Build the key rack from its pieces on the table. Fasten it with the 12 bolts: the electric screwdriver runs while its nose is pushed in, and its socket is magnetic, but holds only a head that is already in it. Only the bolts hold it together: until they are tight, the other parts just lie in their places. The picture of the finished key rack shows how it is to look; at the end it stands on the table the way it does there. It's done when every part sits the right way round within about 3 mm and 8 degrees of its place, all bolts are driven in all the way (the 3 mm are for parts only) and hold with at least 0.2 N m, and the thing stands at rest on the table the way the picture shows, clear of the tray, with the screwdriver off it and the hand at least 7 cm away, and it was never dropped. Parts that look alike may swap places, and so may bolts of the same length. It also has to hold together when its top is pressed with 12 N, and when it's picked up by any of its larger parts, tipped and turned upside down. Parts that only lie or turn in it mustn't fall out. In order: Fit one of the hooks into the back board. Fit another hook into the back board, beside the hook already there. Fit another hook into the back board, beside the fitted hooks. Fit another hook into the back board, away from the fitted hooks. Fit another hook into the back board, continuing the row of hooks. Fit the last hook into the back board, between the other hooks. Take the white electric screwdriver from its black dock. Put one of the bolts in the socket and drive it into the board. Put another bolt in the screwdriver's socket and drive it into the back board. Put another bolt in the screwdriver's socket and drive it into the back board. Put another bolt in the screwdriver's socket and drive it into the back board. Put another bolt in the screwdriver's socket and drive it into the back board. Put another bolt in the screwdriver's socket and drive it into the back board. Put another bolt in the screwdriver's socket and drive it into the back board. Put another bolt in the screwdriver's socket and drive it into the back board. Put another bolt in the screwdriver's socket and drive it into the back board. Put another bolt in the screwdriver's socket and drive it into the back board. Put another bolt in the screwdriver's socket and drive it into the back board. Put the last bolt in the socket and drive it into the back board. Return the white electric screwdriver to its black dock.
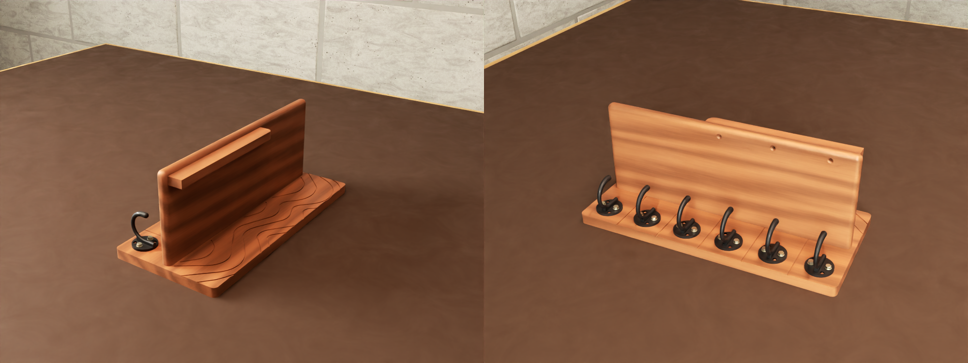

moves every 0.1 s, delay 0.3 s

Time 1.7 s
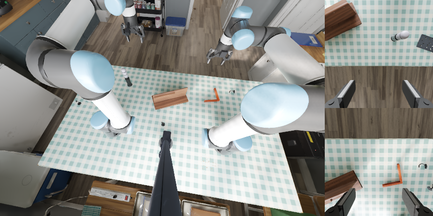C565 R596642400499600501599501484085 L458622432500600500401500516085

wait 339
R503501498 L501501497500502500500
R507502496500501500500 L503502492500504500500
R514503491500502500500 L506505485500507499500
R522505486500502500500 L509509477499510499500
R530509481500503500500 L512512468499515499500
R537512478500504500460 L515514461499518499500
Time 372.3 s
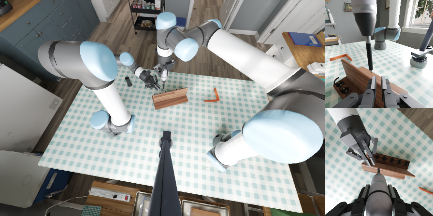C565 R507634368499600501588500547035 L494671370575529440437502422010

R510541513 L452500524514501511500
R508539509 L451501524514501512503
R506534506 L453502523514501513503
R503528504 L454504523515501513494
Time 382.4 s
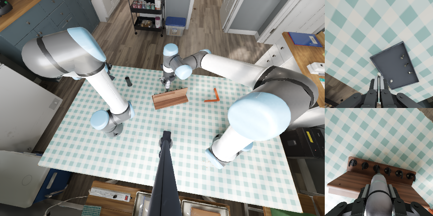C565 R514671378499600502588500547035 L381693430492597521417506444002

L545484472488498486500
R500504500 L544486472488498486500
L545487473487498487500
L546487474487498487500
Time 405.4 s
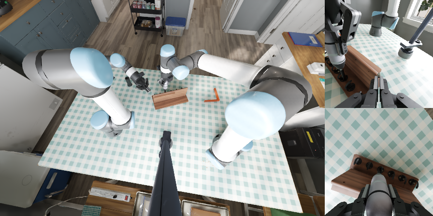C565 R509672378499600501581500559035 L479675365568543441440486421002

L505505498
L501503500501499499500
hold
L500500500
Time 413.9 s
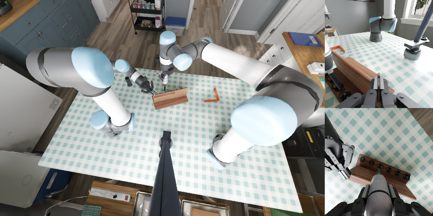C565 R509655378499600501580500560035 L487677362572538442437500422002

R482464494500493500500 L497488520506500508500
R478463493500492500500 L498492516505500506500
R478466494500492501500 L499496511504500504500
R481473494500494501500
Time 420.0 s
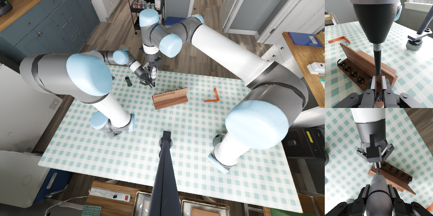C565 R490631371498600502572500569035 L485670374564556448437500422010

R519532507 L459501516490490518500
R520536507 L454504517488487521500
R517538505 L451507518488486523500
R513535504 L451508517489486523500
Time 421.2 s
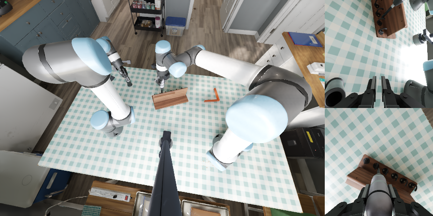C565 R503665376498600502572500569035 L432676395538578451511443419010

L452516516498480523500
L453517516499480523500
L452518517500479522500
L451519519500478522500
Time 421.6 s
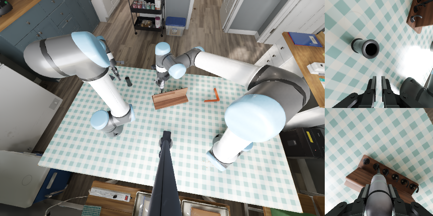C565 R502667376498600502572500569035 L411683402525585454552448432010

L452518519501479522500
L455519518502480520500
L463520515503483517500
L470520512503486515500
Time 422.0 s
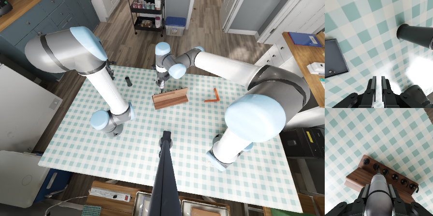C565 R502667376498600502572500569035 L390691410511590458584469455010

L477517508502490511500
L485514506502493507500
L493510504
L498507501501499502500
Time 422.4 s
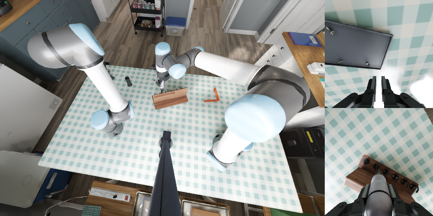C565 R502667376498600502572500569035 L374699416498592462597493479010

hold
hold
L500500500
hold
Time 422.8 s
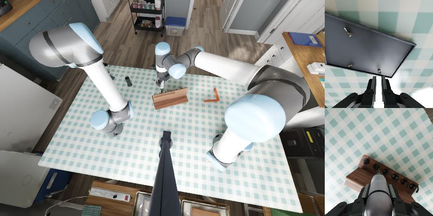C565 R502667376498600502572500569035 L370704418495593463599499485010

hold
hold
hold
hold
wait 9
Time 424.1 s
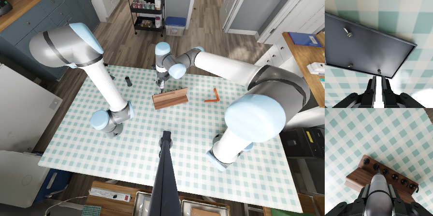C565 R502667376498600502572500569035 L370704418495593463599500485010

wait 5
R499500500 L500501500
R499501500
R499502500 L501503500
R499502499 L501505500
R499502499 L501507500
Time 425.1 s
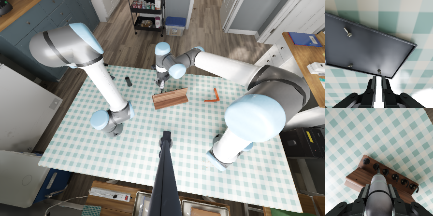C565 R502667376498600502572500569035 L370704418495593463599500485010

R500502500 L500506500
R500503500 L500505500
R500502500 L500504500
R500501500
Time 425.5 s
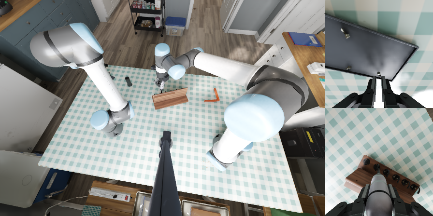C565 R502668375498600502572500569035 L370706418495593463599500485010

L500501500500500500490
hold
hold
hold
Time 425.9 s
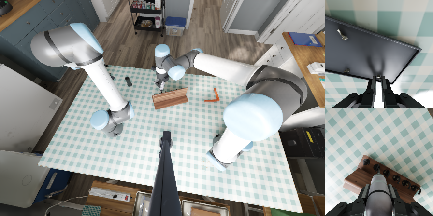C565 R502669375498600502572500569035 L370707418495593463599500485010

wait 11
R500501500 L500500501
R500503500 L501499504
R500504500 L501499507
R500504500 L501500508
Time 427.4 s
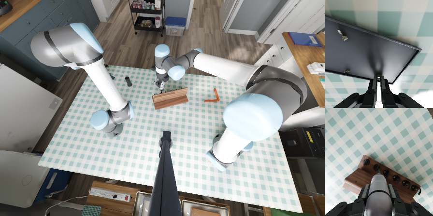C565 R502669375498600502572500569035 L370707418495593463599500485006

R500506500 L501501505
L500501502500500500515
R500504499 L500501501500500500504
hold
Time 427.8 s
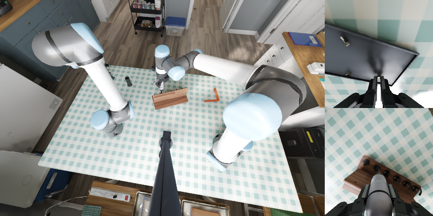C565 R502670375498600502572500569035 L370707421495593463599500485006

hold
R500504500
L500498499501500500500
L500496499502498500500
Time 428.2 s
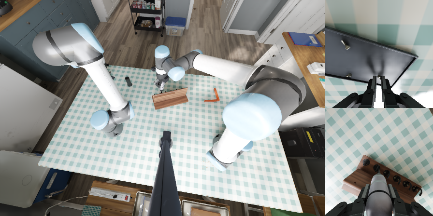C565 R502671375498600502572500569035 L370707421495593463599500485010

L500494499505495501500
R500504500 L501494498509491501503
L502494498513487501503
L502496497515485500494
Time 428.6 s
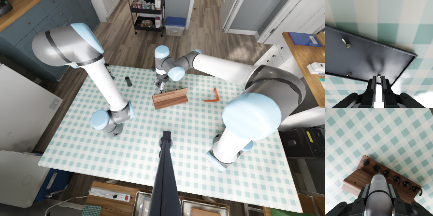C565 R502671375498600502572500569035 L370707421495593464599500486010

R500504499 L501497497515485500500
L500499498513487500500
R500504500 L500501499509491500500
L500501499505494500500
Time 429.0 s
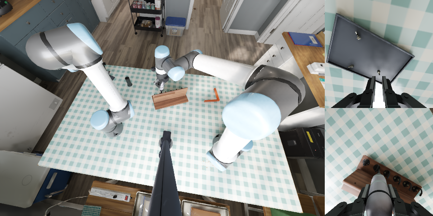C565 R502671376498600502572500569035 L371704420499598480600502504011

hold
R500504500 L500500500501500500500
R500505500
hold
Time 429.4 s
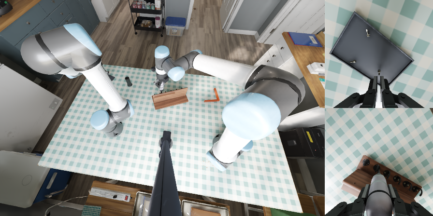C565 R502671376498600502572500569035 L371704419501600494598500519005

hold
hold
R501504499
hold
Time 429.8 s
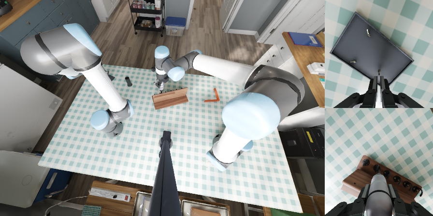C565 R502672376499600502572500569035 L371704419501600495598500519005

hold
hold
R500504500
hold
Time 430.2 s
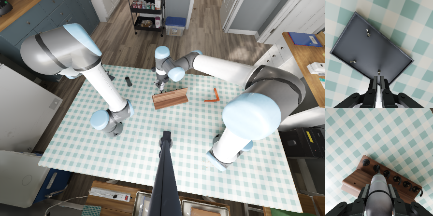C565 R502672375498600502572500569035 L371704419501600495598500519005

R501505500
hold
hold
hold
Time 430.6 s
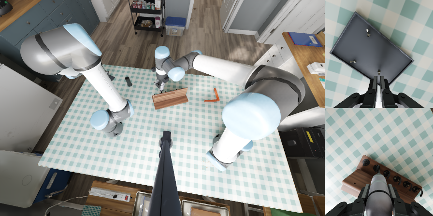C565 R502672375498600502572500569035 L371704419501600495598500519005

hold
hold
hold
hold
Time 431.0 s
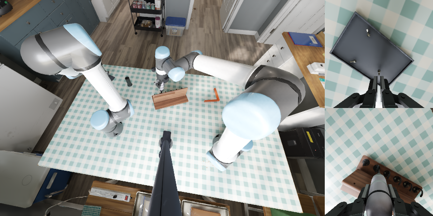C565 R502672375498600502572500569035 L371704419501600495598500519005

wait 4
L500501500
L500504500500501500500
L500506500500502500500
L501506500
L501506500
L501506500
L500505500
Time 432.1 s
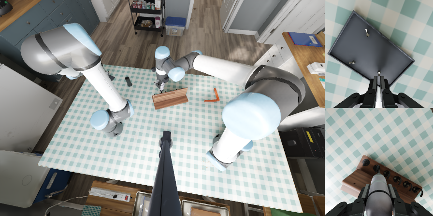C565 R502672375498600502572500569035 L371706419501600495598500518005

hold
hold
L500501500500501500495
hold
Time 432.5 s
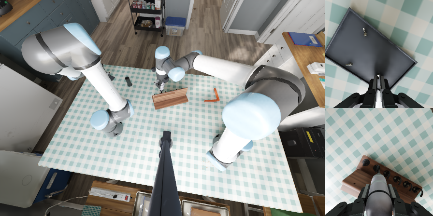C565 R502672375498600502572500569035 L371708419501600495598500517005

L500501500500500500500
hold
hold
hold
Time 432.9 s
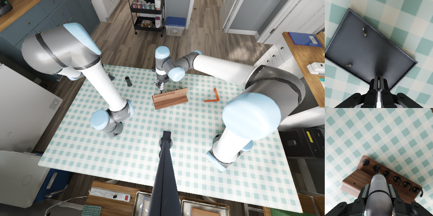C565 R502672376498600502572500569035 L371708419501600495599500517002

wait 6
L500499500
L500497500
L501492500
L504487499500502499500
L509483496499505497500
L515480492498508495500
L523479488498513492500
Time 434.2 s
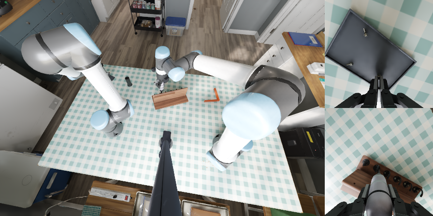C565 R502672375498600502572500569035 L371706419501600495599500517002

L532480485498518489500
L539482482498521487500
L543483479499522485500
L545484477499523484500
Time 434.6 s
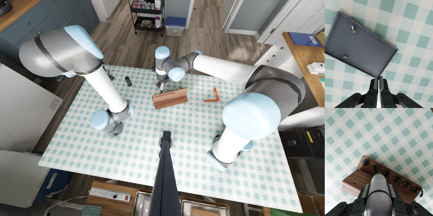C565 R502672376498600502572500569035 L378698416507600493600493504002

L547484476500524483500
L547484476502524482500
L548485477503524482500
L548487477504523482500
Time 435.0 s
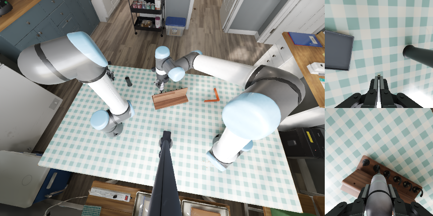C565 R502672376498600502572500569035 L396691407523596487592474472002

L548488476505522481500
L548489476506521480500
L548489477506520480500
L548490477508520480500
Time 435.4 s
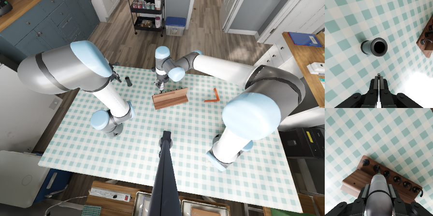C565 R502672375498600502572500569035 L417684397540589480568456441002

L547491477510519479500
L546492477510518479500
L547491477511518479500
L548492477512516479500
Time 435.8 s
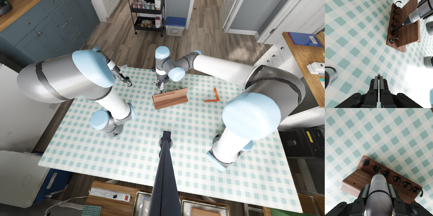C565 R502672375498600502572500569035 L437680386557578473532449420002

L547492477512515478500
L547494477513514478500
L547495478514512478500
L543498479514511479500
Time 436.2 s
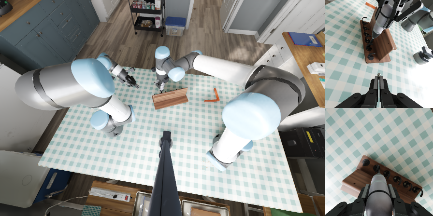C565 R502672376498600502572500569035 L458676376570564468495459409002

L536501482512509482500
L529504486509506486500
L521505490507504490500
L511505495504502494500
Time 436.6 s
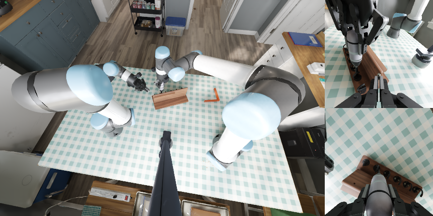C565 R502672376498600502572500569035 L477674366580547463467483407002

L505505498502501497500
L501504500
L500502500
hold
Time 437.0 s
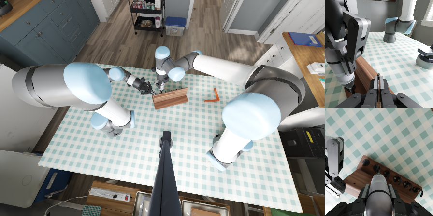C565 R502672375498600502572500569035 L487676361584538462459499409002

hold
hold
hold
L500501500
L500503500
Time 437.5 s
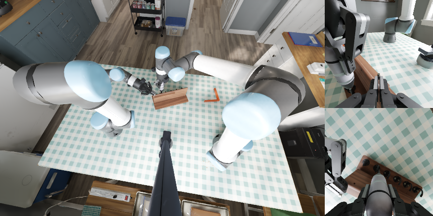C565 R502672376498600502572500569035 L487677361584538462459499409002

L500503500
L500502500
L500502500
L500503500
R500499500500500500500 L500500500
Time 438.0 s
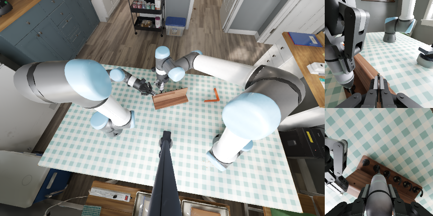C565 R502672375498600502572500569035 L487678361584538462459499409002

hold
hold
hold
hold
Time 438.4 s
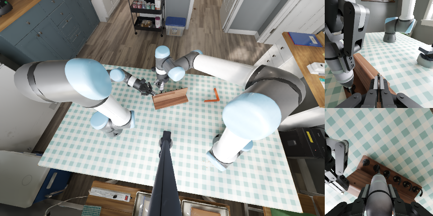C565 R502671376498600502572500569035 L487678361584537462459500409002

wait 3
R500500500
R501497499 L500501501
R501494499
R500489500
R500482500 L500501500501500500500
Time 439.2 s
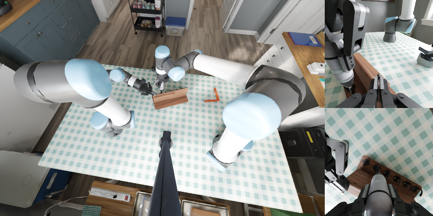C565 R502671376498600502572500569035 L487678361584538462459499409002

R500477500
R500475500
R499476501
R499482501
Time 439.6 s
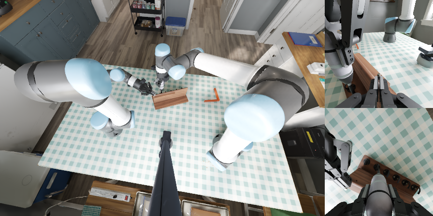C565 R502667375498600502572500569035 L487678361585537462459500409002

R499489501
hold
hold
R500499500
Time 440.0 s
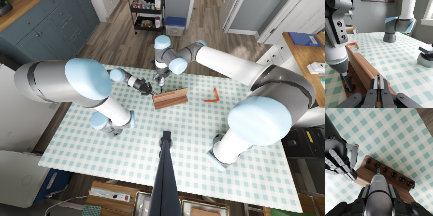C565 R502658376498600502572500569035 L487678361585537462459500409002

hold
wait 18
R500496500 L500500500
R499491499500499500500 L500497500499501500500
R498481497500498500500 L500494501499505498500
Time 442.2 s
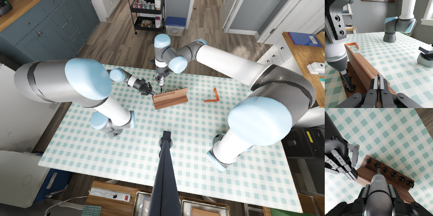C565 R502657376498600502572500569035 L487678361585537462459500409002

R497472495500497500500 L499491502498509496500
R494462492500495500500 L499489503497512494500
R490455487500494500500 L499489504496513493500
R486452483500494500500 L499491504496512494500
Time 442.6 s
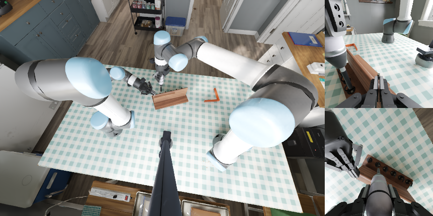C565 R501651375498600502571500571035 L487676361583536458455500411002

R483455479500494499500 L499494503497510495500
R482466478499494499500 L500497501498506497500
R483478480499494500500 L500499501499503498500
R485492484499495500500
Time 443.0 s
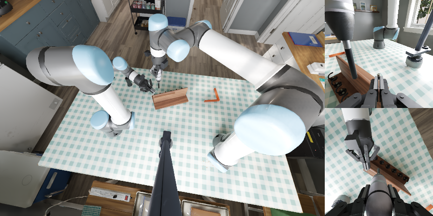C565 R496632369498600503565499576035 L487672363577527442440500420002

R487501487500497500500
R492506492
R497506496500499501500
R500504499
